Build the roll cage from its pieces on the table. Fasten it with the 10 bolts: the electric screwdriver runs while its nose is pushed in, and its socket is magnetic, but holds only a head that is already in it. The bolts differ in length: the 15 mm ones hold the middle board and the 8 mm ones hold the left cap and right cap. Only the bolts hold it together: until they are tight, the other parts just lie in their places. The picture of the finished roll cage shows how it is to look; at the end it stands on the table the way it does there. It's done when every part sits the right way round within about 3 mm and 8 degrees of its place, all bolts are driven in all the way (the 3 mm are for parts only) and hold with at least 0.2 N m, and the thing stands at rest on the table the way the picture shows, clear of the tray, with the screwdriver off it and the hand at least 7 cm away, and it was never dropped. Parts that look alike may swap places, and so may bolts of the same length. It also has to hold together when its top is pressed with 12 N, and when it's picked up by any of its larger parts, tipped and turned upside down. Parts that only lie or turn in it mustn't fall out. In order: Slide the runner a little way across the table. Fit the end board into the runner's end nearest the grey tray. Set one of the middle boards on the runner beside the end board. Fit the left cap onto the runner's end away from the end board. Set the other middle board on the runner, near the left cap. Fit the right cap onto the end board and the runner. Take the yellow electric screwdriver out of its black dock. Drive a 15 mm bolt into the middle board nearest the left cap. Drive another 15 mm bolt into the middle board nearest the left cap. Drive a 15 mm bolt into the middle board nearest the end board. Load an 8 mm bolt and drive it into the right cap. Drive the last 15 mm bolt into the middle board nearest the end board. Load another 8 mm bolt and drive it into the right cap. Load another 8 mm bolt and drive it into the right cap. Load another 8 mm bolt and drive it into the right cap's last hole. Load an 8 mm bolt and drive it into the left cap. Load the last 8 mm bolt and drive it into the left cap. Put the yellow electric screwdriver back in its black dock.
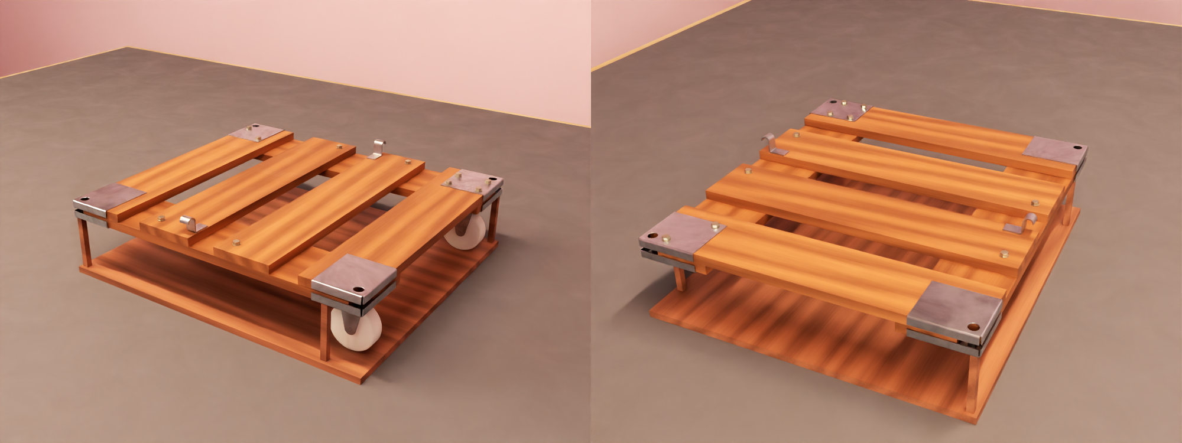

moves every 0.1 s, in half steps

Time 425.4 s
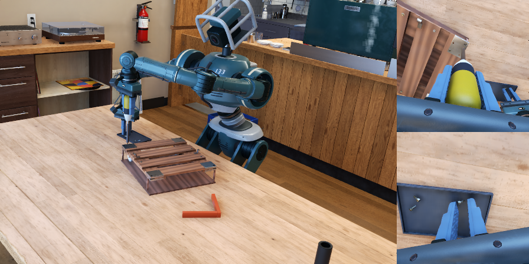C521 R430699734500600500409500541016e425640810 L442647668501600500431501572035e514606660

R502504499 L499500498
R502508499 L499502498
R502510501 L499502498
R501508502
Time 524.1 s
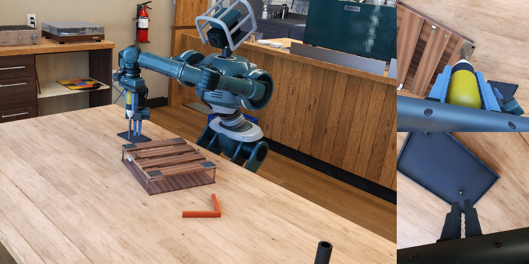C521 R444692722500600499599500512008e420619791 L445640661500600501431500572035e518603657

R500518500500502500500
R500522500
R500524500501502502500
R500518500
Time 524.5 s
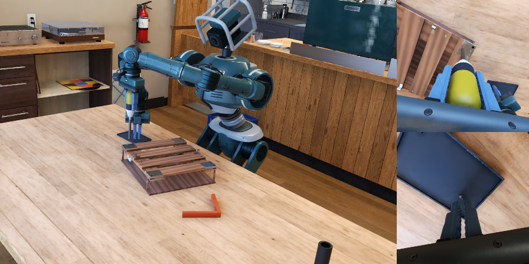C521 R444698722499600500599501511008e420621790 L445640661500600501431500572035e518603657

R500510500
R500504500
hold
R500500500
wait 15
R500504500
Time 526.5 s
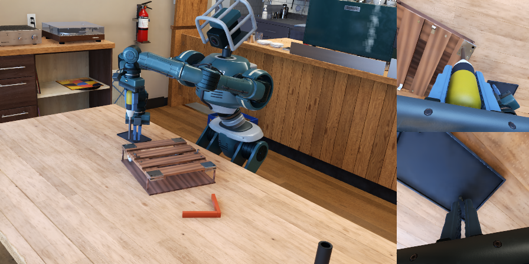C521 R444698722499600500599501511008e420622790 L445640661500600501431500572035e518603657

R500508500
R501512502
R501512502
hold
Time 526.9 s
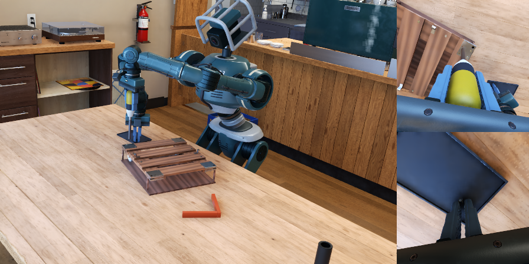C521 R444700722499600500599501510008e420623789 L445640661500600501431500572035e518603657

hold
hold
R502502499500500500492
hold
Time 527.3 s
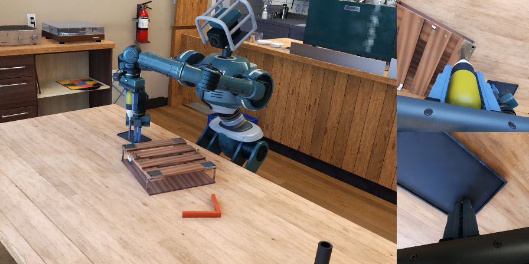C521 R445701722499600500599501510003e420623789 L445640661500600501431500572035e518603657

hold
hold
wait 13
R498500501
R498496501
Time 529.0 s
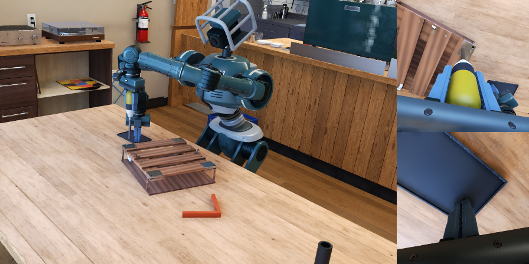C521 R445701722499600500599501510002e420623789 L445640661500600501431500572035e518603657

R500486500
R501470498498504499500
R503458495497510497500
R505456490493524490500
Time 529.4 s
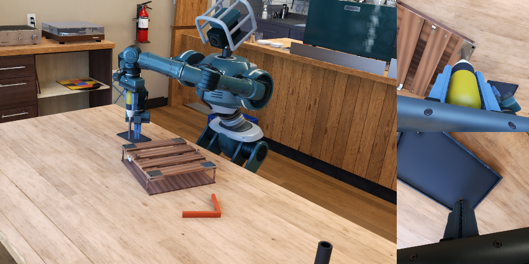C521 R445695722500600498600500507002e420621791 L445640661500600501431500572035e518603657

R509464487489538482500
R509476481484556473500e502500535
R512484476482568468500
R513490471483574461500
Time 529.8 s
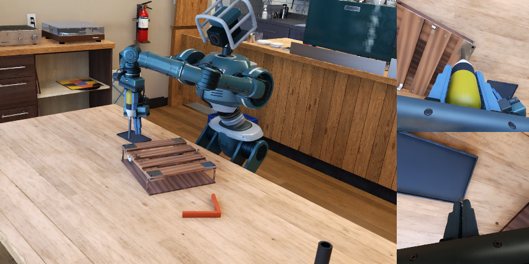C521 R446690719512598488596485477002e420621797 L445640661500600501431500572035e518601656

R514492471485576456500
R514490471490574451500
R515490473493570448500
R512488476497564447500
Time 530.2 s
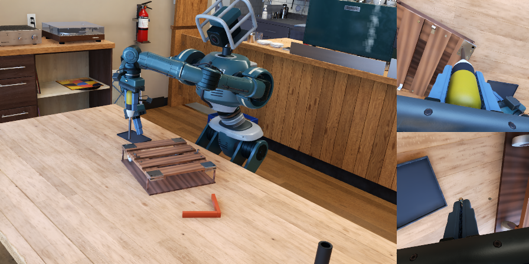C521 R450687712533587465555451432002e422626804 L445640661500600501431500572035e518602656

R510488476501560446500e506512521
R512488476504558443500 Le497506505
R511488474507556438500e504518513
R511486474509554431500
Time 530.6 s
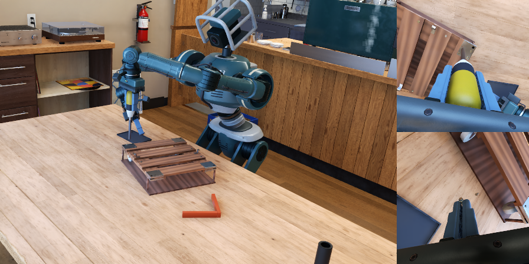C521 R452685707549571449498442418002e423630808 L445641661500600501431500572035e518603657

R511482474511550430500
R514486475514546427500
R510484476516540425500
R508484477516534427500
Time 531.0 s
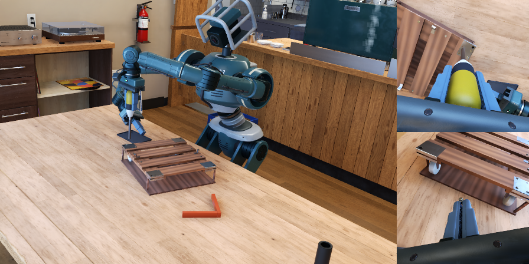C521 R454682701561547436445467424002e424635809 L445640661500600501431500572035e518602656

R509486481515526435500
R506490486511518451500
R504494491507512467500
R501496496503506482500
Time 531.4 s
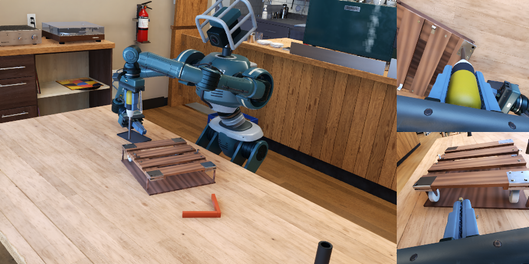C521 R455680698565530430428495431002e425641808 L445640661500600501431500572035e518602656

hold
hold
hold
hold
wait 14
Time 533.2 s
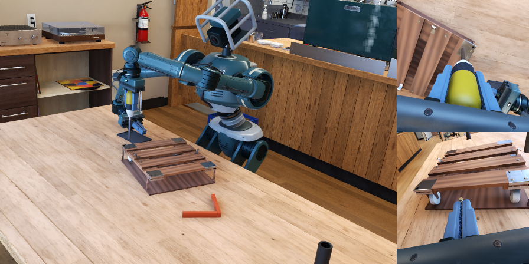C521 R455679698565528429427500432002e425641808 L445640661500600501431500572035e518602656

L502498508500502500500
L505498517500506500500
L511496532500512500500
L516494547499516498500
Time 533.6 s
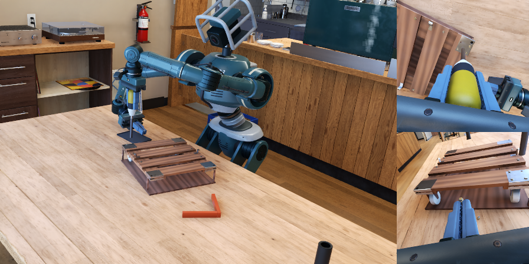C521 R455679698565528429427500432002e425641808 L446640665500600501434500575035e519602656

L521492567499522498500
L526492582500528500500
L528492590500530500500
L527492592500530500500
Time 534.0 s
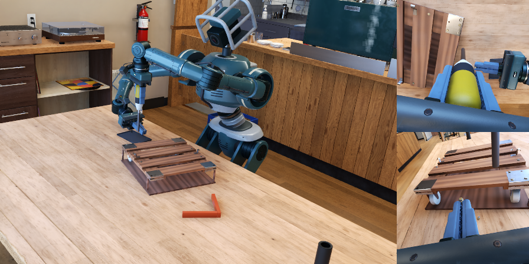C521 R455679698565528429427500432002e425641808 L452639683501600500452500588035e519601655

L523496587502528499500e494478516
Re497492497 L521500571502524499500
L516506549500518500500
L509510533500512500500
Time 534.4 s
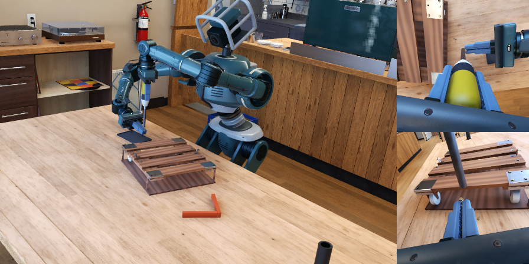C521 R456679698565527429427499432002e425640808 L456640697501600500467501594035e518598658

L503512518
L500510508
L500506500
hold
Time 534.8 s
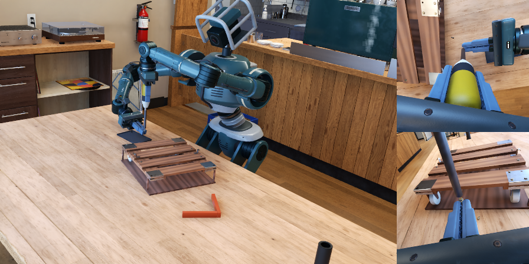C521 R455679698565528429427500432002e424640808 L456642698501600500468500595035e518599658

hold
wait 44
L500500500
L501504502
L501510502
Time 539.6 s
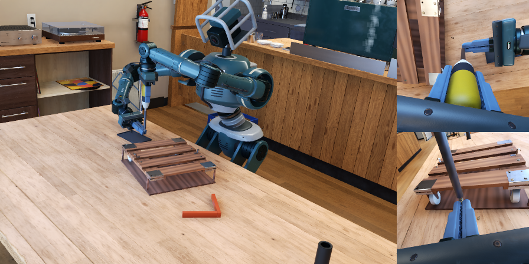C521 R455679698565528429427500432002e425640808 L456642698501600500468500595035e518600658

L500508500
L499504498
L500502500
R502498499 L502502499500498500500
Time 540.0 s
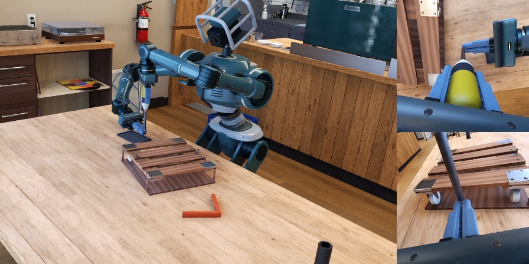C521 R455680698565528429427500432002e425640808 L456644698501600500468500595035e518600657

L502502501500484500500
L502502501500470500500
L499502504500462500500
L499500502500460500500
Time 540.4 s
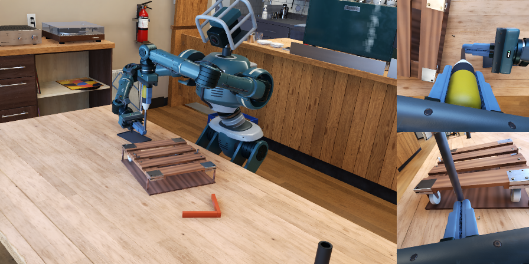C521 R456680698565528430427500432001e424640808 L456644698501600500448500585035e518600657

L497500503500460500500
L498502501500460500500
L498502501500460500500
L500500500500460500500
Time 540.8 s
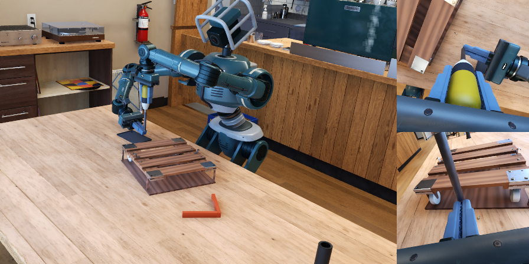C521 R456680698565528429427500432002e424640808 L456644699501600500425501566035e518599658

L500500500500462500500
L500502500500462500500
L500502500501460502500
L500500500501460502500
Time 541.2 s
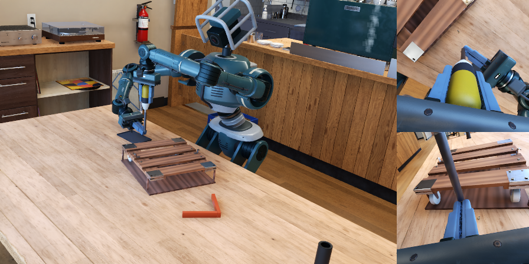C521 R456680698565528429427500432001e424640808 L456644699501600500409500542035e518598658

L500498500500460500500
L498500501500460500500
L498502501500460500500
L498500501500462500500
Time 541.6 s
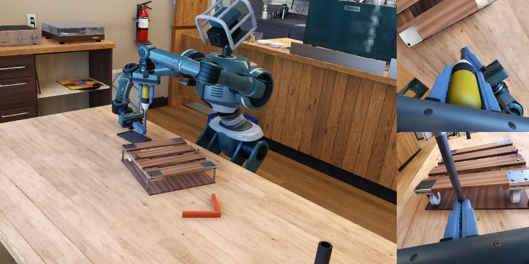C521 R456679698565528429427500432001e424640808 L456644699501600500401501514035e518597658

L500498500500462500500
L500500500500460500500
L500500500500460500500
L500500500500460500500
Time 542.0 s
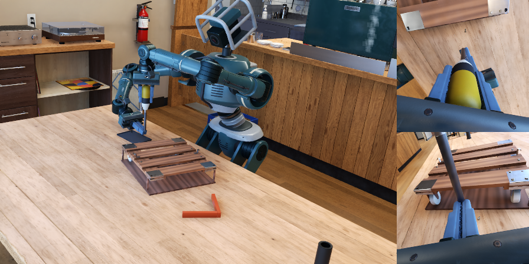C521 R456679698565528429427500432002e424640808 L455644699501600501401501485035e518596659

L500500500500460500500
L500500500500464500500
L500500500500478500500
L500500500500492500500
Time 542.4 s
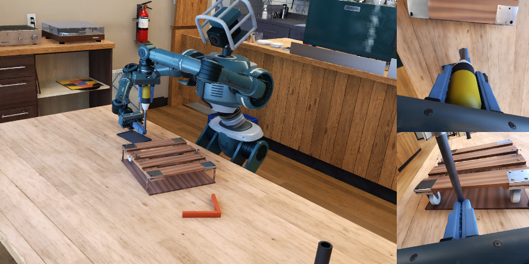C521 R456679698565528429427500432001e424640808 L455644699500600501406500465035e519595659

hold
hold
Le491540492
hold
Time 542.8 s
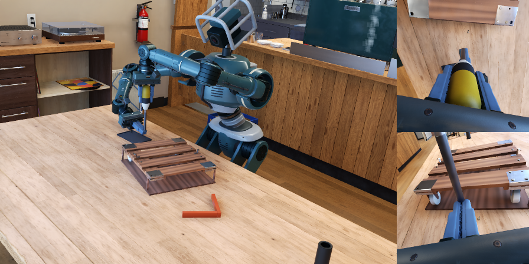C521 R456679698565528429427500432002e424640808 L455644699500600500406500465035e518598658

L500502500
hold
hold
hold
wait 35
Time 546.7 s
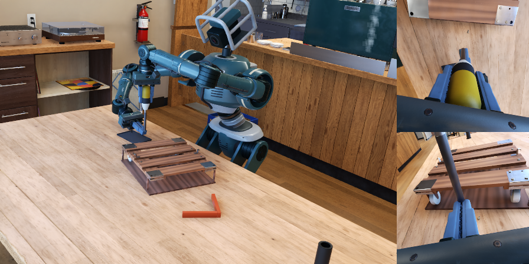C521 R456679698565528429427500432002e424640808 L455644699500600500406500465035e518600658

R500498500500500500514
R500498500500500500510
hold
hold
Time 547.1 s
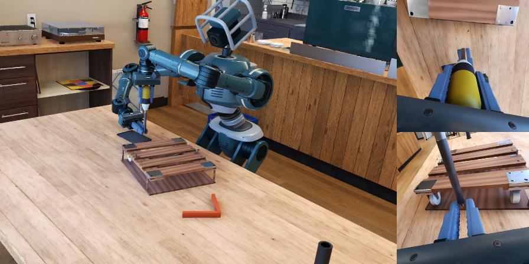C521 R456679698565528429427500432012e424640808 L455645699500600501406501465035e518600658

hold
R497500503
R492498509
R483496520502500501500 L499496496
R476494532506500505500 L497494490
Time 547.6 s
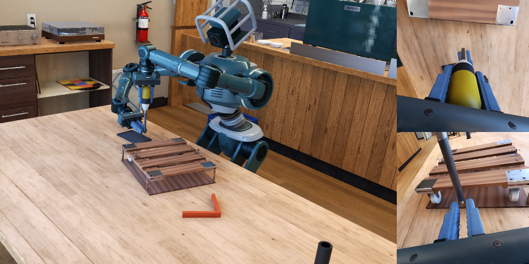C521 R454679700565528430427500432012e425639809 L455644698500600501406500465035e518600658

R470498548515500515500 L495486474
R466506564527498528500 L489478455
R467510574536496539500 L481474435
R471514581545496547500 L476472417502500501500
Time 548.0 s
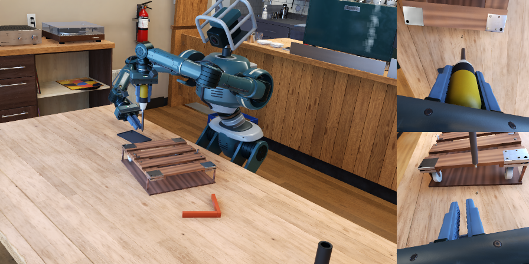C521 R447679712559551437428498431012e426630818 L453641690500600501406501465035e519600657

R472518585548496551500 L473478408
R471520586550496552500 L473488406
R469520588552496552500 L476502415
R468518590552496552500e504474507 L480508425
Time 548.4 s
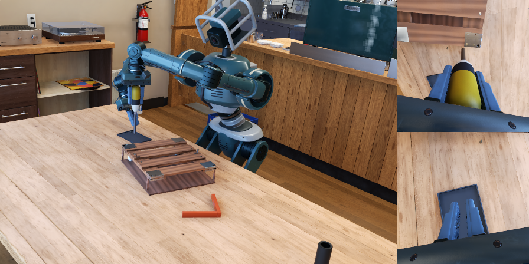C521 R441683730534586463430497429012e429623824 L447638671500600502406501465035e519600656

R469516588550496550500 L485510442
R469518582548496544500 L490506459
R477526563539496535500 L494504481
R486530537526498524500 L496500495
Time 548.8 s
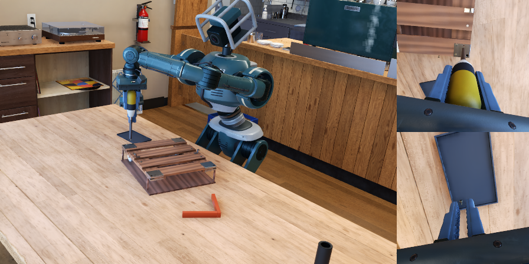C521 R435686745507599491432498427012e428620824 L445640662500600502406501465035e518601656

R495528520514498513500
R498520509 L500498500
R501512504
hold
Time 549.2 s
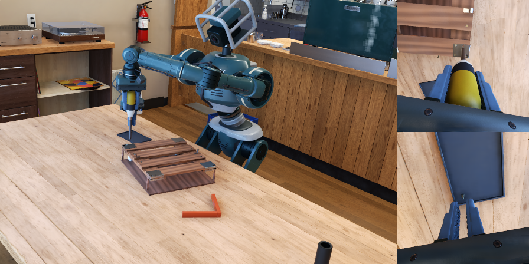C521 R434692749499600500433499426012e428621822 L445640661500600502406500465035e518601656

hold
hold
R500500500
hold
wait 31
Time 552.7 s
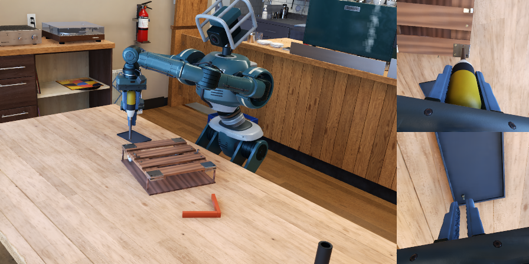C521 R434692749499600500433500426012e428621822 L445640661500600502406500465035e518601656

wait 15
R500504500 L500500500
R499508498 L500504500
R499514498500502500500 L500508500
R499518498500504500500 L500512500
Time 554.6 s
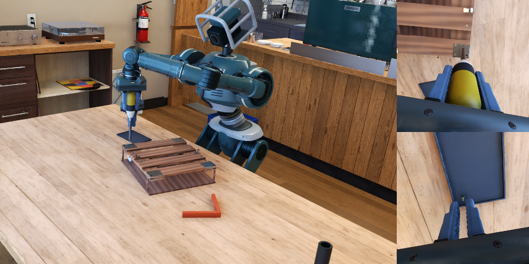C521 R434693749499600500432499426012e427621822 L445641661500600502406500465035e518601656

R498522501500504500500 L502516499
R498522501500504500500 L502518499
R498518501 L500516500
R500512500 L499514502
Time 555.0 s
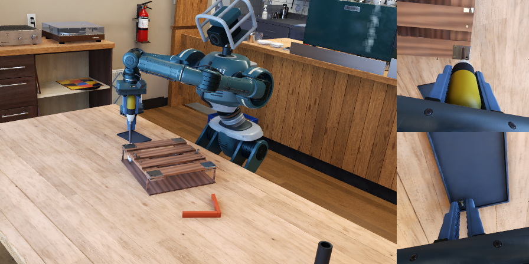C521 R434698749499600500431500428012e427623821 L445645661500600502406500465035e519603655

R500508500e499494496 L499510502
L500506500498498499500e499506502
Re500496500 L500502500
L501502502500500500500e499508504
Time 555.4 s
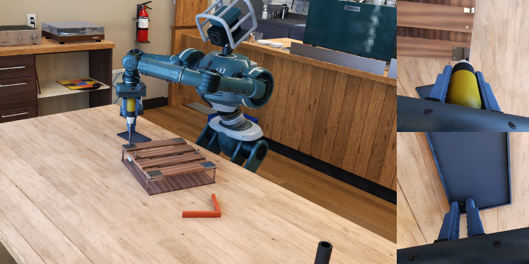C521 R434699749499600500431500428012e427623821 L445648661501600501407501464035e518604655

R498496501e499490498
Le501506504
Re499490498
Le499506504
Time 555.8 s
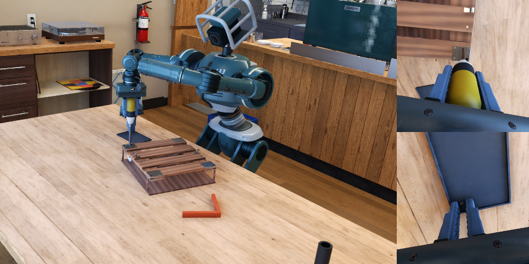C521 R434699749499600500430500428012e427623821 L445648661500600501407501464035e519604654

R499498498e499492496
Le499506504
Re499490496
Le499508504
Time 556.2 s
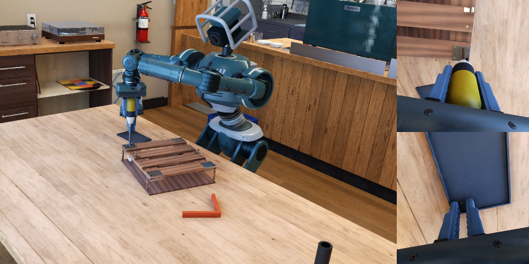C521 R434699749499600500431500428012e427623821 L445648661500600501407501464035e519604655

Re499490498
Le499508504
Re499490498
Le499506504
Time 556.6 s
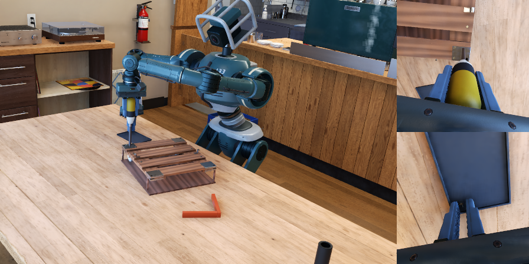C521 R434699749499600500431499428012e427623821 L445647661500600501407500464035e519604654

Re499492498
Le499508502
Re499490498
Le499506504
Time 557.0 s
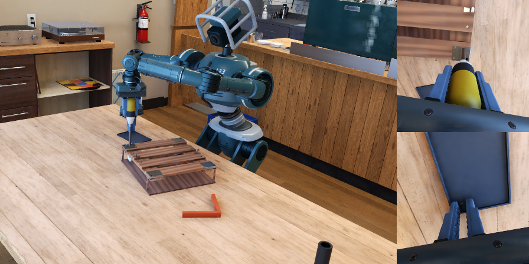C521 R434699749499600500431500428012e427623821 L445648661500600501407501464035e519604654

Re499490498
Le499508504
Re499490498
Le499506504
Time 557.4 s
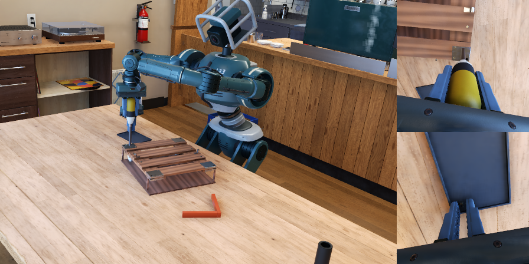C521 R434699749499600500431500428012e427623821 L445648661500600501407501464035e519604654

Re499490498
Le499508504
Re499492498
Le499508504
